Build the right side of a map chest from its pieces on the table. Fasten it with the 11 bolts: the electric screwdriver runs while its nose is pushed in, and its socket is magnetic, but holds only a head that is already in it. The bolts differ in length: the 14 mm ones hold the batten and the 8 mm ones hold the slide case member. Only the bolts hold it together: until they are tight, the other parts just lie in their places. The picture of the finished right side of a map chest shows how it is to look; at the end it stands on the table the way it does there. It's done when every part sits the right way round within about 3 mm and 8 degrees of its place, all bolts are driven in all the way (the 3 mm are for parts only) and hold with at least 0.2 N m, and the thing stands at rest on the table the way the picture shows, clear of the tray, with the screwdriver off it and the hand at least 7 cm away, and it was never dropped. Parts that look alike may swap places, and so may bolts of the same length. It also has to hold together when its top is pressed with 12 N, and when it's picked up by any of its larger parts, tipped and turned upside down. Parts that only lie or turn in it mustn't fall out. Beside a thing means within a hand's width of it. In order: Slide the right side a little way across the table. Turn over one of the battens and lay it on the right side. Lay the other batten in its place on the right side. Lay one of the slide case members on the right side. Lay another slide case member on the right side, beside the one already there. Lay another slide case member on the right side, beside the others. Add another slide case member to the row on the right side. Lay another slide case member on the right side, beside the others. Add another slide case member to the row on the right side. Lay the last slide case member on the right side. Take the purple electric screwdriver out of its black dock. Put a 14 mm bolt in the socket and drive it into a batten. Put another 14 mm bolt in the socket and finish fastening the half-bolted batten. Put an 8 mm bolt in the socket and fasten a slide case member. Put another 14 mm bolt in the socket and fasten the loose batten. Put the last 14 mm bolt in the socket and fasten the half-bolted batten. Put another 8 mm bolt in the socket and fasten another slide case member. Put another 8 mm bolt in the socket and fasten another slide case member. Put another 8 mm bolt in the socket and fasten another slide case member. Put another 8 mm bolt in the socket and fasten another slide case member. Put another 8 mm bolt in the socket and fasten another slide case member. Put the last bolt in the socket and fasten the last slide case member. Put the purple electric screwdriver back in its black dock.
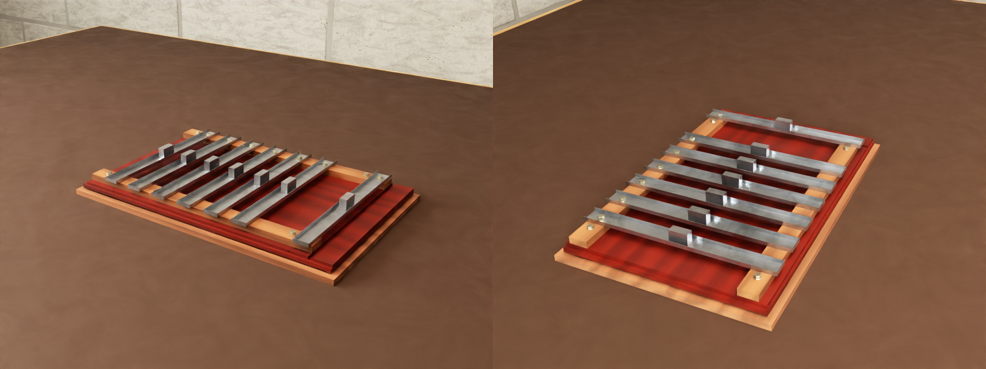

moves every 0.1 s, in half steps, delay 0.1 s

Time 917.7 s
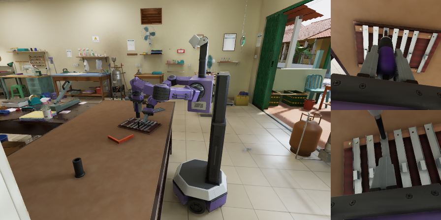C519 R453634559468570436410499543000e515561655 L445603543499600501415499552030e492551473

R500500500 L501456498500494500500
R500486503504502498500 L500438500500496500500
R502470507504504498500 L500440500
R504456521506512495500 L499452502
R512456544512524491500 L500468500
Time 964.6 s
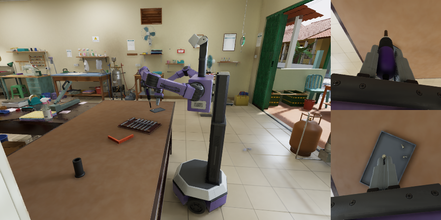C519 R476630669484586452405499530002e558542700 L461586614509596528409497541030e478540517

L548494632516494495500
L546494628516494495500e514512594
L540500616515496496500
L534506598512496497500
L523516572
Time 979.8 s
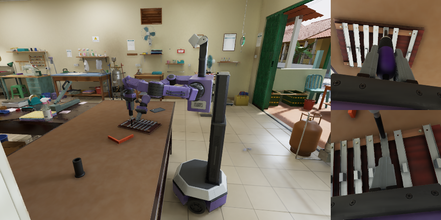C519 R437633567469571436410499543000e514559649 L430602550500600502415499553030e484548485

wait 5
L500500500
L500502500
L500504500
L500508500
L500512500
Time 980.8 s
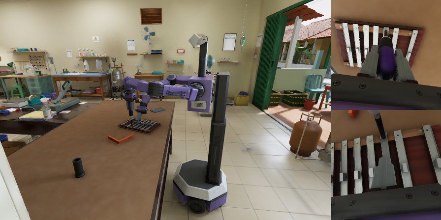C519 R437633567469571436410499543000e514559649 L430602550500600502415499553030e484548486

R498502499 L500514500
R498504499
R498508499
R498510499
R498512499
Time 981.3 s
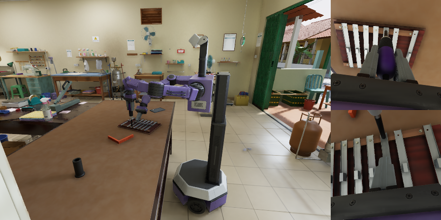C519 R437634567469571436410499543000e514559649 L430603550499600501415499553030e484549485

R498510499
R500510500
hold
hold
hold
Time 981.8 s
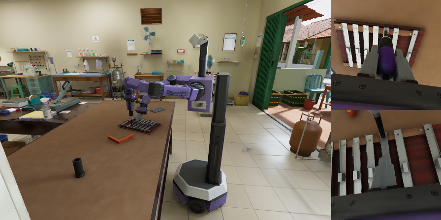C519 R437634567469570436410499543000e514560649 L430603550499600501415498553030e484549485

hold
hold
hold
hold
L497510500
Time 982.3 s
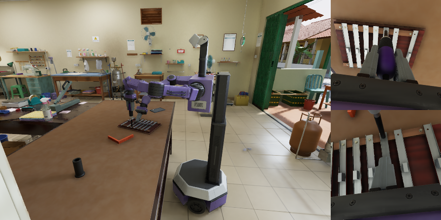C519 R437634567469570436410499543000e514560649 L430603550499600501415498553030e484549485

L497512500
hold
hold
hold
hold
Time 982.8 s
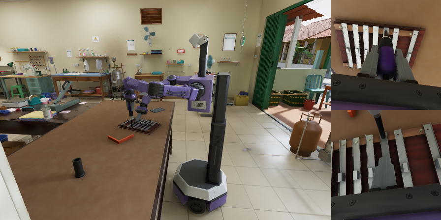C519 R437634567469570436410499543000e514560649 L430603550499600501415499553030e484549486

hold
L500510500
hold
L499510502
L497510500
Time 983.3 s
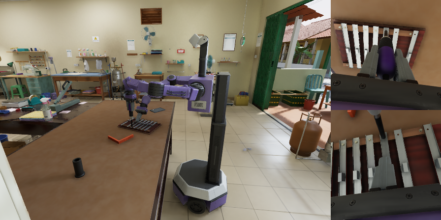C519 R437634567469570436410499543000e514560649 L430603550499600501415498553030e484549485

hold
hold
hold
L497510500
hold
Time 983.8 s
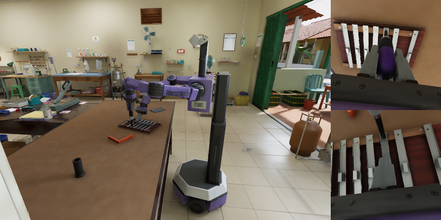C519 R437634567469570436410499543000e514560649 L430604550499600501415499553030e484549486

hold
hold
L498510499
hold
hold
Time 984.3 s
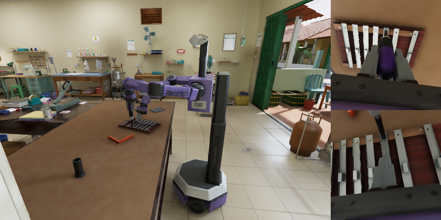C519 R437634567469570436410499543000e514560649 L430604550499600501415499553030e484549486

hold
hold
hold
hold
hold
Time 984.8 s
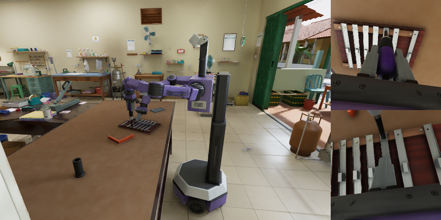C519 R437634567469570436410499543000e514560649 L430604550499600502415498553030e484549485

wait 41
L497508500500498500500
L497506500
L497498500500496500500
L498490499500494500500e500502500
R498504499 L498474499500494500500
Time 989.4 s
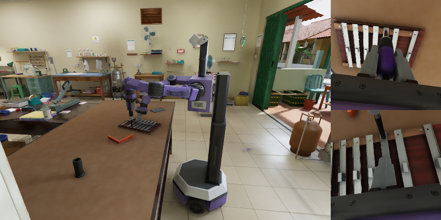C519 R437634567469570436410499543000e514560649 L430603550499600501414499552030e484549486

R500500500 L497456498500494500500
R500486503501502498500 L498438499
R502466507501502498500 L500440500
R505452526505504496500 L502452501
R512454554512508494500e513426522 L502468501
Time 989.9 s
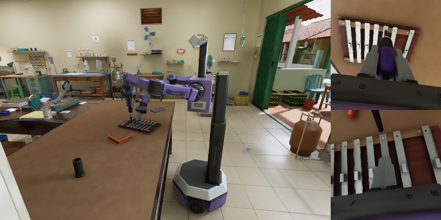C519 R437631567469571437410500544000e514558649 L430594550499600501413499549030e484546486

R520468590517514490500 L502482501
R528484619524518485500
R534500641526522482500e533414535
R538508649530524480500
R539514650530524477500
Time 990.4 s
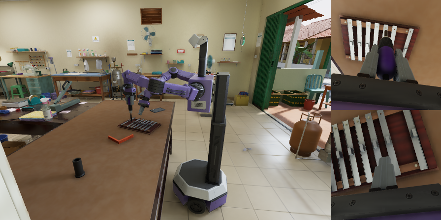C519 R442626589469581451416500554000e518542656 L430591550499600501413499549030e485543486

R542514650530524477500
R543516653528526476500e530452517
R542516657528526476500
R539518657528526473500
R539518655526524472500e516482512
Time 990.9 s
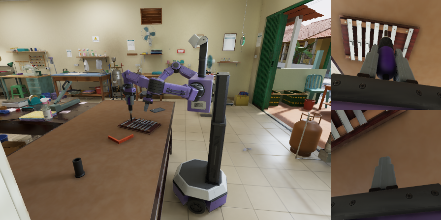C519 R450629620476593474427500568000e525530661 L430591550499600501413499549030e485544486

R540520653525524471500
R541522651525524471500
R539524640523524472500
R537526626521522476500e497512508
R531530599514516481500
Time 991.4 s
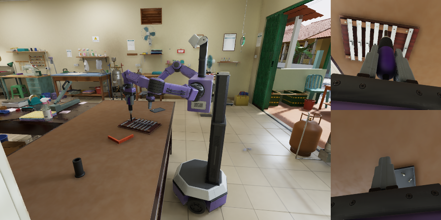C519 R458634651492599493440501580000e528528665 L430591550499600501413499549030e485544486

R522534567511510486500
R513534535506506492500
R506528515
hold
R502508501
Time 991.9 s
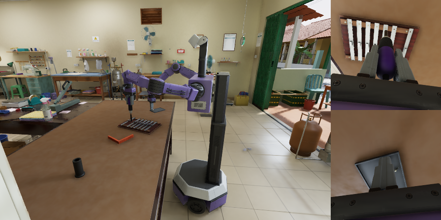C519 R461640663500600500445500584000e526532666 L430591550499600501413499549030e485544486

hold
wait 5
R502502501
R502506501
R502508501
R502508501
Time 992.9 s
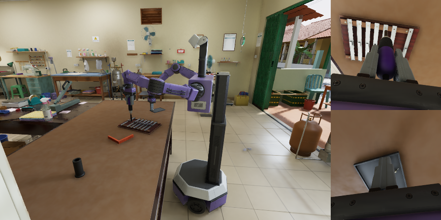C519 R461641663500600500445500584000e526533666 L430591550499600501413499549030e485544487

R502508501
hold
hold
R500500500
hold
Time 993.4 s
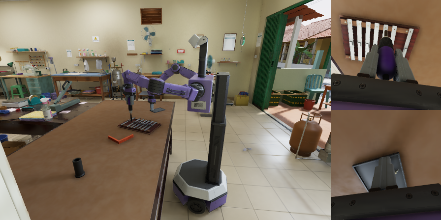C519 R462642663500600500445500584000e526533666 L430591550499600501413499549030e485544487

hold
hold
hold
hold
hold
R502500501
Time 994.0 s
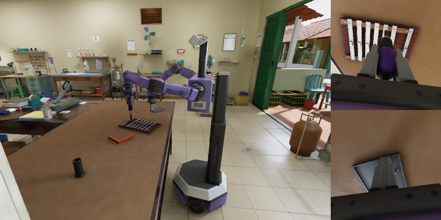C519 R461642663500600500445500584000e526533666 L430591550499600501413499549030e485544487

R505502504
R511502506
R514502508
R517502510
R517502510
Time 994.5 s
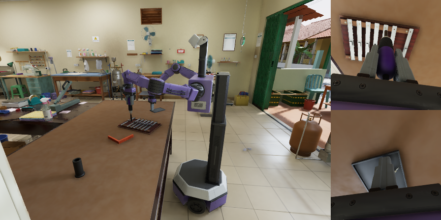C519 R463642664500600500445500584000e526533667 L430591550499600501413499549030e485544487

R517502510
R516502509
R513502510
hold
R506500502
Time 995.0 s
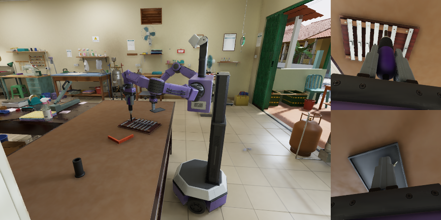C519 R466642666499600500445500584000e528531669 L430591550499600501413499549030e485544487

R503496500
R503490500
R500480500
R498470499
R498460499
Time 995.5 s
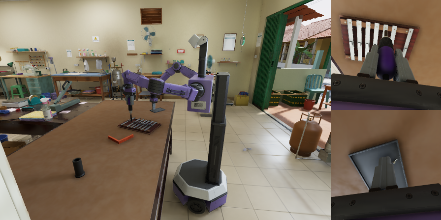C519 R466640666500600500445500584000e529530669 L430591550499600501413499549030e485544487

R500462497
hold
hold
R502498501
hold
hold
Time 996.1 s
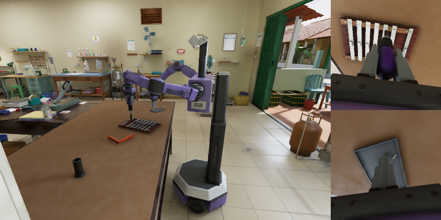C519 R466635666500600500445500584000e531527669 L430591550499600501413499549030e485544487

hold
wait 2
R500500500500498500514
R502498501500492500500
R504494501500482500500
R509488504500464500500e511492508
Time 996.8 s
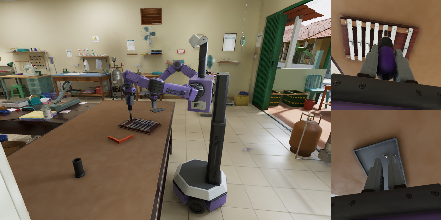C519 R466635666500600500443500582014e531527669 L430591550499600501413499549030e485544487

R514482505500446500500
R517478508500426500500
R518474509500414500500
R520474510500408500500e528490526
R519474512501406498500
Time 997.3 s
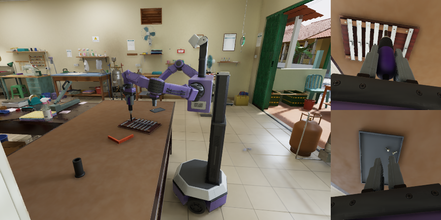C519 R469631667500600500413500548014e535525673 L430591550499600501413499549030e485544487

R518478509501404498500
R518478509501404498500
R521480508498404499500e526496525
R522482511498406499500
R520486510500412500500
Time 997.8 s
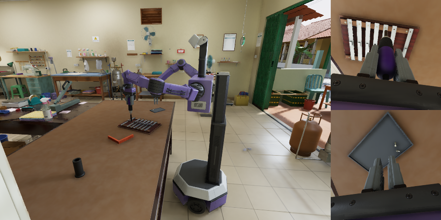C519 R472626669500600500402500481014e541524679 L430591550499600501413499549030e485544487

R517488508500422500500
R514492505501440498500
R509494504501460498500
R506496502500478500500
hold
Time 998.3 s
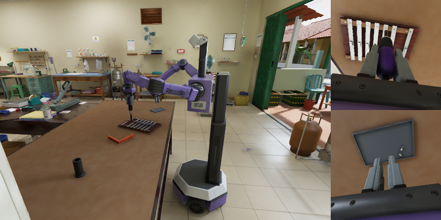C519 R475624670500600501422500438014e545524683 L430591550499600501413499549030e485544487

hold
hold
R500500500
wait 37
R500490500
R500478500
R500454500e514476491
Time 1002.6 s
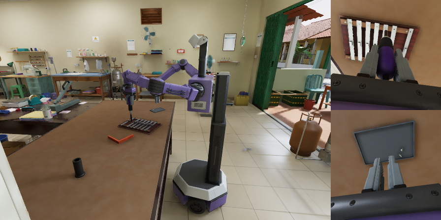C519 R475623670500600500423500436014e546524683 L430591550499600501413499549030e485544487

R501432498
R503416500
R504410498
R503422500
R500442500
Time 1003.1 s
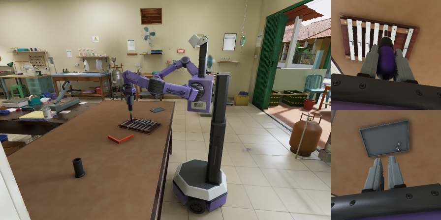C519 R476608670499600500423500436014e551518682 L430591550499600501413499549030e485544487

R500466500
hold
hold
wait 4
R500500500500502500500
R500502500500506500500
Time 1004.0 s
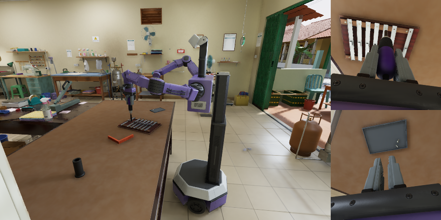C519 R476602670500600500423500436014e553515681 L430591550499600501413499549030e485544487

R498504499500514500500
R498506499498522499500
R497508498498532499500
R495512496498542499500
R496514495498552499500
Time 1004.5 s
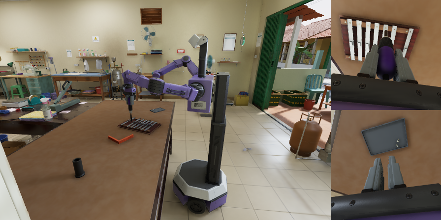C519 R475603670500600500417500445014e552516681 L430591550499600501413499549030e485544487

R495516494497560498500
R495518494497568498500
R493522492497574498500
R492524491497582498500
R490526493497588498500
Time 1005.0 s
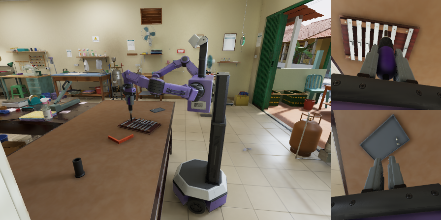C519 R474607669502600498401501486014e549517679 L430591550499600501413499549030e485544487

R492528491495594496500e484514501
R492530491496598495500
R490530490496604495500e482518501
R490532490498606493500
R490532490496610492500
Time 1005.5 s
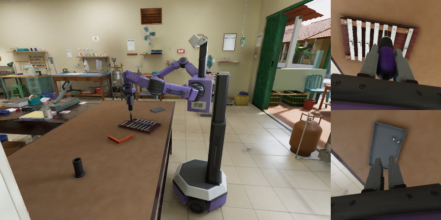C519 R472613667502600494415505552014e545519679 L430591550499600501413499549030e485544487

R491532488497610490500e480518497
R491532488497612490500
R491534488498612489500
R491534488497610488500e481518496
R491534488497608488500
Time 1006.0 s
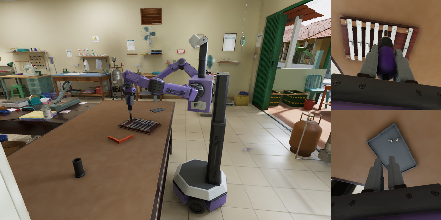C519 R470620665502599490479511597014e541523678 L430591550499600501413499549030e485544487

R491530488497604488500e483520500
R494530488498602489500
R494528488500598487500e484516498
R494528488500592487500
R493526490498586489500
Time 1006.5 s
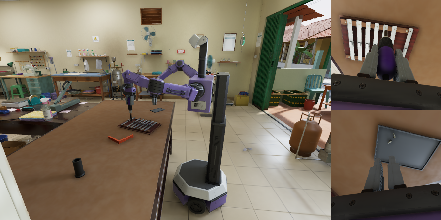C519 R469627662502599486553511584014e537526676 L430591550499600501413499549030e485544487

R494526491498578489500e488516499
R496522492498572489500
R498520493499562492500
R496516495499554492500
R498514496499546494500e496510499
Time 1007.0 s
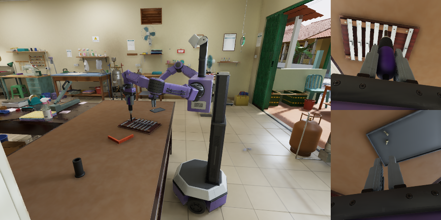C519 R468632660502599483591505541014e534530676 L430591550499600501413499549030e485544486

R498510496499538494500
R501508496499528494500
R500504497500518497500
hold
hold
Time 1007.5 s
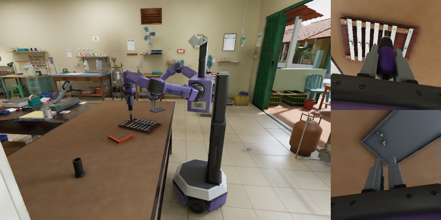C519 R467635659502598482599501516014e533531675 L430591550499600501413499549030e485544487

hold
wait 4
R500504500
R501510498
R503518500
R503524500
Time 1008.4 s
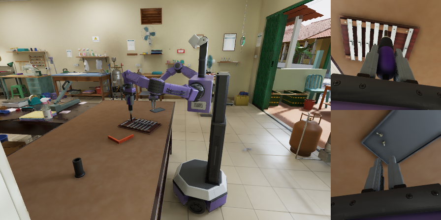C519 R467635659502598482599501514014e533531675 L430591550499600501413499549030e485544487

R502526501
R502524501
hold
hold
hold
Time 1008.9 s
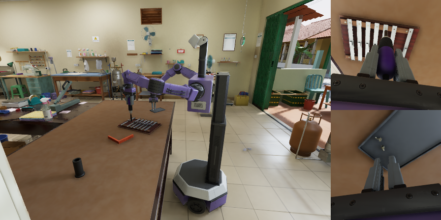C519 R467640659502598482599501514014e531534675 L430591550499600501413499549030e485544487

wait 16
R502500501500496500495
R501502506498490499500
R502502511498482499500
R502504514500480500500
R502504511500482500500
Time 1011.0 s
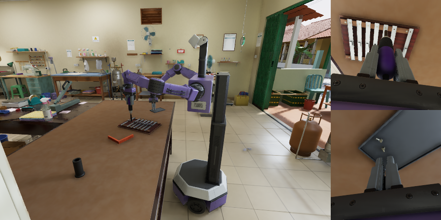C519 R467640659503598482598501519008e531535676 L430591550499600501413499549030e485544487

R500506507
R500510503
R500512500
R501514498
R500512500
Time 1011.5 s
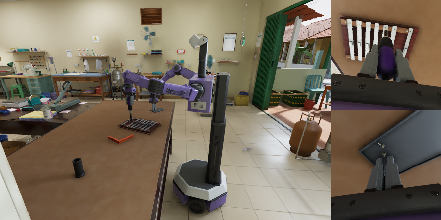C519 R467642661504598482596501527008e531537676 L430591550499600501413499549030e485544487

R503510500
R500500500
hold
hold
hold
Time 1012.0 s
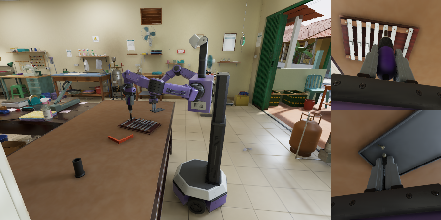C519 R467643661504598482596501527008e530538676 L430591550499600501413499549030e485544487

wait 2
R500500500500500500503
R500500500500500500503
R500500500500500500503
R502500501500500500496
R500500503
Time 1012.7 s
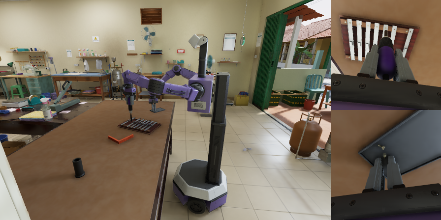C519 R467643661504598482596500527012e530538676 L430591550499600501413499549030e485544487

hold
R499500504500500500495
hold
R500500503
hold
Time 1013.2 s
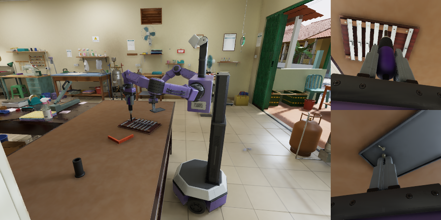C519 R467643661504598482596500527002e530538676 L430591550499600501413499549030e485544487

hold
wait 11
R502496501
R500488500
R502476501500496500500 L504496505
R502464501503488502500 L511496516503500500500
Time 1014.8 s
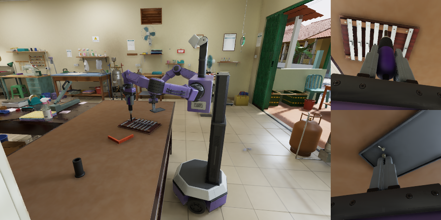C519 R467643662504598482596500527002e530538677 L430591550499600501413499549030e485544487

R504460505506474505500 L521494536504498498500
R507464508512456507500 L532490564508498496500
R509472512517440510500 L542488590511496496500
R511482516522426514500 L550486610512496494500e485490546
R510488517522418517500 L555486622515496494500
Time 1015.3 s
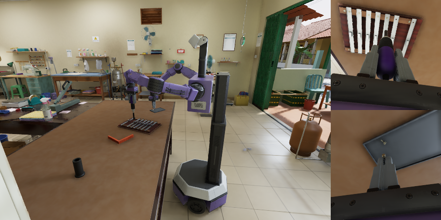C519 R468636663504599489588502547002e533532676 L434590559501600505412498548030e484542490

R510490517523416520500e521466498 L556488628515496494500
R508490516520414523500 L555490627515496494500
R506492515515414526500 L553490628515496494500e485496566
R506492512512414527500 L553488628518494493500
R507492510507414528500 L555488629518494493500
